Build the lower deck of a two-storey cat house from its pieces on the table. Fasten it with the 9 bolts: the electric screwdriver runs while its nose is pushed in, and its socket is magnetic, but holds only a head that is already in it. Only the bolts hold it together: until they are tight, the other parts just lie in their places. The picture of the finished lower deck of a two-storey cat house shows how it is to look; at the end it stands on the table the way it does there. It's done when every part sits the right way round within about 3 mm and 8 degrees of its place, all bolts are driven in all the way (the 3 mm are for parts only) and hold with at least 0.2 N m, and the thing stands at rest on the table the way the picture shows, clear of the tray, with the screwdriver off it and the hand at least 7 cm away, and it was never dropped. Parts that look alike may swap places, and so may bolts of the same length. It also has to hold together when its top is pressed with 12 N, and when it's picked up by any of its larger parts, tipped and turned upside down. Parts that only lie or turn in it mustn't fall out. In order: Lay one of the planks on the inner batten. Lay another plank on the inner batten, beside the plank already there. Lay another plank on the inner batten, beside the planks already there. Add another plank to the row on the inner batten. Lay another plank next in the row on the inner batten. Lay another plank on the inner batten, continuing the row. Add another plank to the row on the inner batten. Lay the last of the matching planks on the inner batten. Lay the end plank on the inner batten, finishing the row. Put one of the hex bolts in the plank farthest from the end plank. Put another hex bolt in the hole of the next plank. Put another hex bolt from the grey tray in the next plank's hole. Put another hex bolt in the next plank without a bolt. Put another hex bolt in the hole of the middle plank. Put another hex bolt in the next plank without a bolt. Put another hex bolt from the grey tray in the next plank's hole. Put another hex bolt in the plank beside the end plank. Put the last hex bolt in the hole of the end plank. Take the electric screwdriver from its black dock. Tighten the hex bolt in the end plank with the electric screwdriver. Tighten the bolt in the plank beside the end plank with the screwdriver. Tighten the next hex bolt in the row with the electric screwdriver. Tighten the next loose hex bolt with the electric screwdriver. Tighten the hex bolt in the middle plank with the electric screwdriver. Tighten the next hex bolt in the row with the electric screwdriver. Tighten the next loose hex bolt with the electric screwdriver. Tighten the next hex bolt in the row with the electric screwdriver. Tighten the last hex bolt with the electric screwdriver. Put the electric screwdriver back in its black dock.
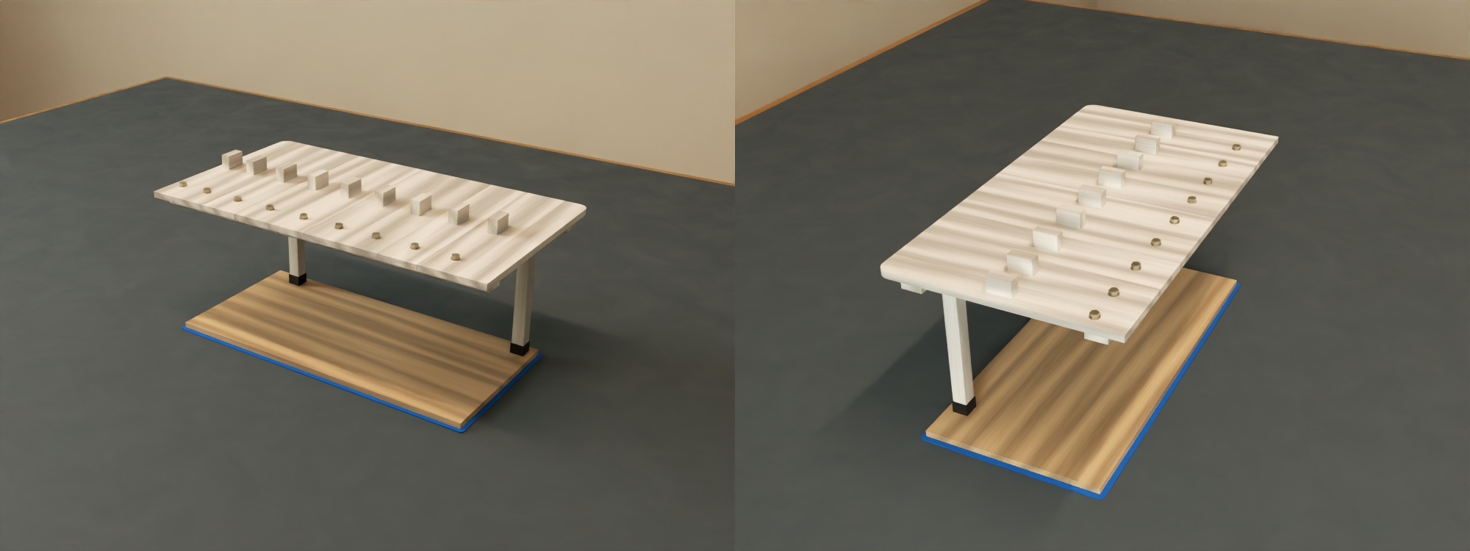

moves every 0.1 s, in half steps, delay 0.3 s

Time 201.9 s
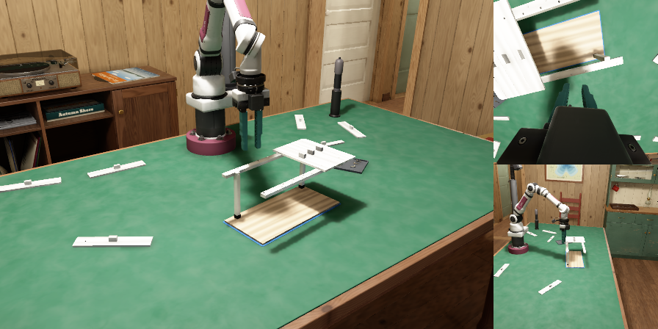C524 R499603502501600500407501463024

R394518528502534504500
R395520534500534502500
R398522538500536502500
R402524541502536504500
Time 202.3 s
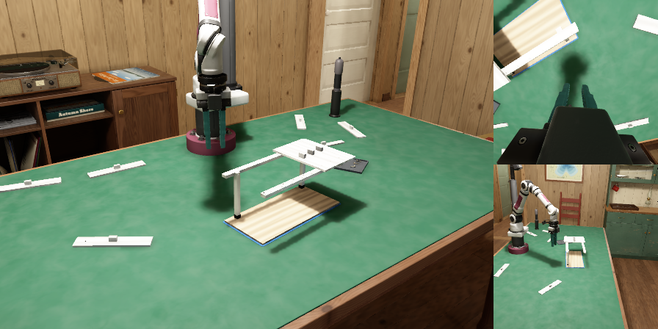C524 R477604507501600500401501487024

R402528543502534504500
R403530547502534502500
R405530549500536502500
R407530553500536504500
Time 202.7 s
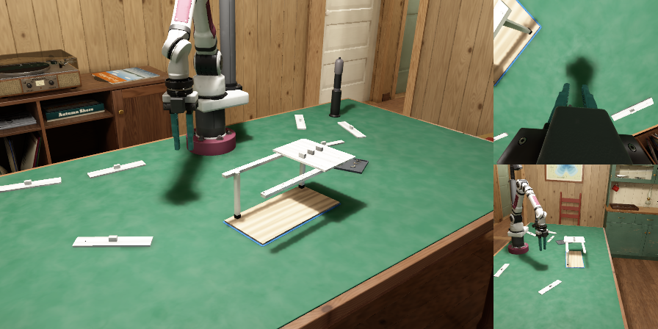C524 R454609515501600500401501515024

R410532556502536504500
R412532558502536502500
R414532558502536502500
R414534562502536504500
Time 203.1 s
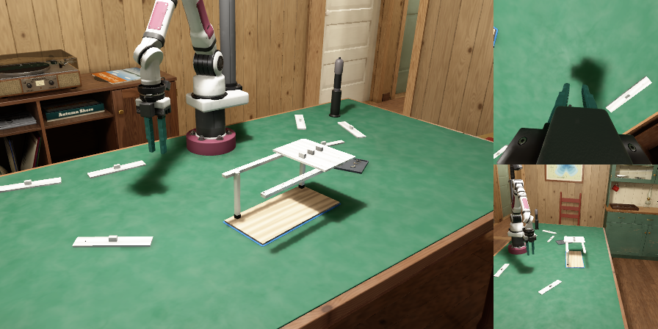C524 R437614524501600499407501536024

R415536566502538504500
R419536567500538504500
R425536567500538502500
R434536562502536502500
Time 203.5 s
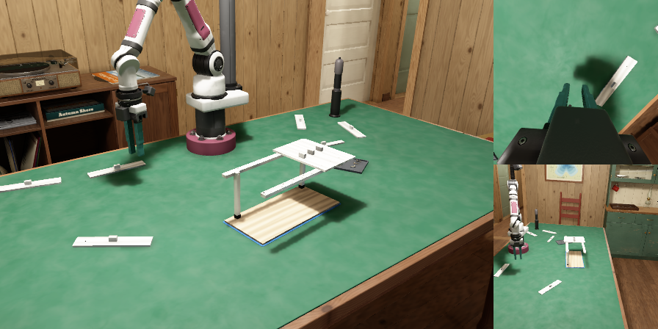C524 R419621536501600500419501558024

R446534554502530504500
R466532534502518504500
R483532514
R494522503
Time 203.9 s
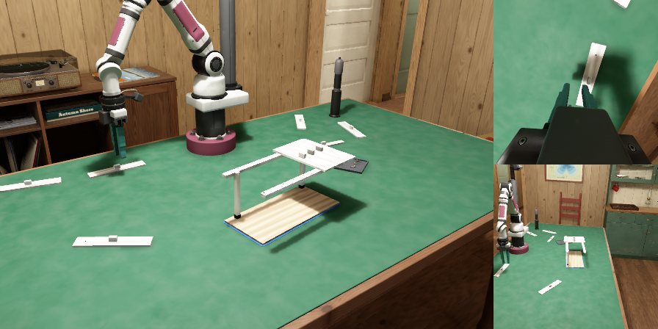C524 R404629549501600499437501578024

R500510502
hold
R500500500
hold
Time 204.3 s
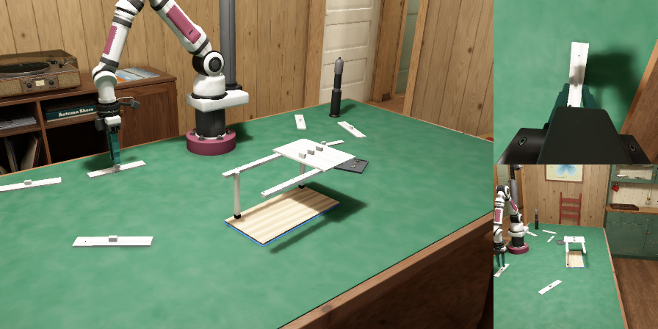C524 R400635554500600500443500582024

hold
hold
hold
hold
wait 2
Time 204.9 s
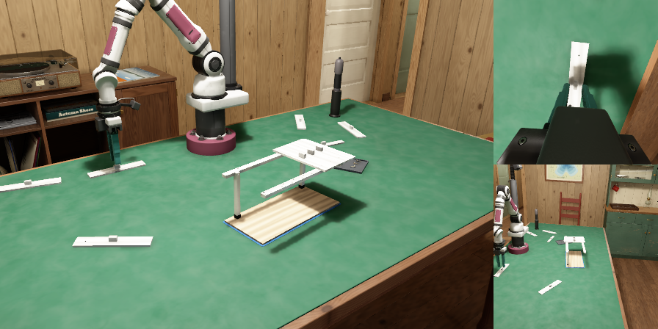C524 R400635554500600500443500582024

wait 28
R500508500500502500500
R500518502
R500524502
R500522502
R502514500
hold
hold
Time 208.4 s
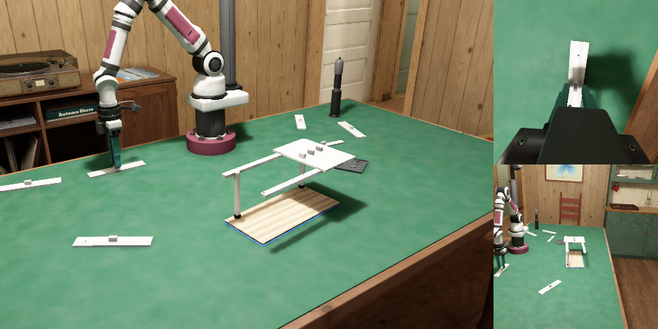C524 R400638554500600501444500583024

R500500500500500500476
hold
hold
hold
hold
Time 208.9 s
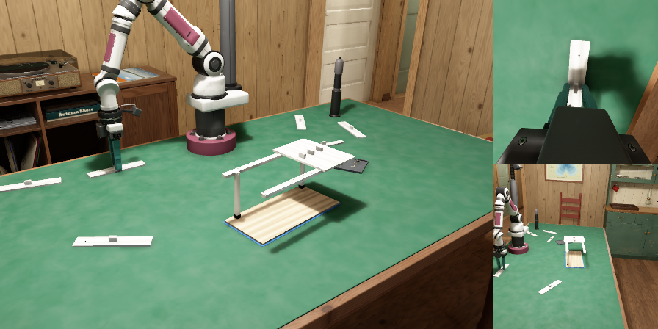C524 R400640554500600501444499583024

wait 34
R500492500
R500474500
R511458487500490500500
R532450462500470500500
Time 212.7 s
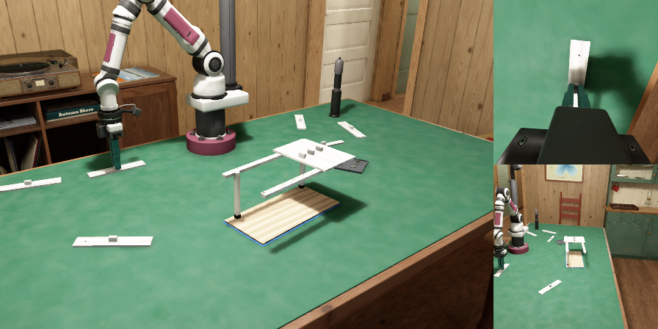C524 R400640554500600501444499583007

R552450442500454500500
R565454432500448498500
R569456430500446496500
R573458432500446496500
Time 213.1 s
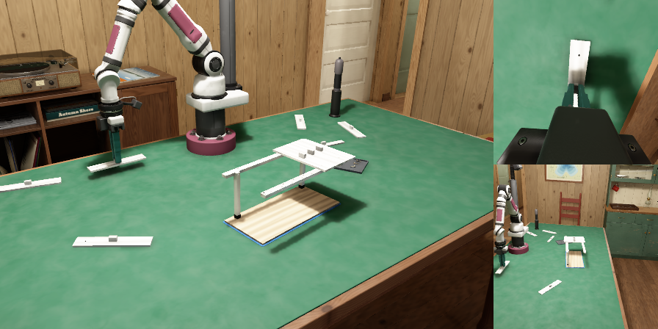C524 R403632551499600501437499577007

R575458433500448496500
R579460435500448496500
R582460439498450496500
R584462442498450496500
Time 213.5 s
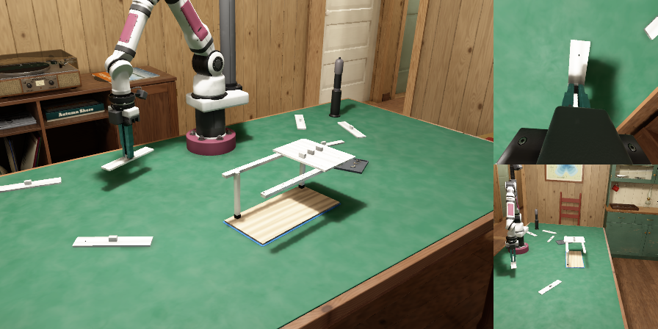C524 R416623537499600501413499549007

R586462444498452498500
R589464446500452498500
R591464448500454496500
R591468450500454496500
